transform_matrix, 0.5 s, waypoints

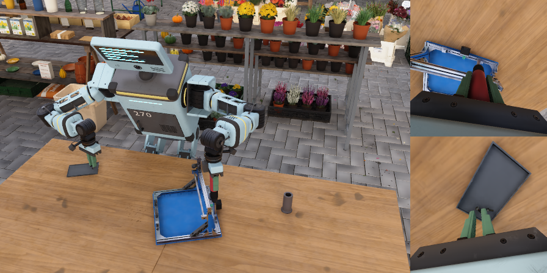R 353 -233 33, 0 -1 -100, -34 -94 1, 14. L 538 443 183, 4 4 -100, 87 50 6, 31. Base. Camera 1747 778 1190, -81 -25 -53, -28 96 -2
right matrix: 0.941 -0.339 -0.002 0.353 -0.339 -0.941 -0.008 -0.233 0.001 0.008 -1.000 0.033; gripper: 0.014
left matrix: -0.499 0.866 0.042 0.538 0.866 0.498 0.039 0.443 0.013 0.056 -0.998 0.183; gripper: 0.031
base: 0.000 0.000 0.000

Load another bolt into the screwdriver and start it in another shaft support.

right matrix: 0.941 -0.339 -0.002 0.353 -0.339 -0.941 -0.008 -0.234 0.001 0.008 -1.000 0.033
left matrix: -0.503 0.863 0.045 0.538 0.864 0.502 0.037 0.444 0.009 0.057 -0.998 0.180; gripper: 0.000
base: -0.001 0.001 0.000
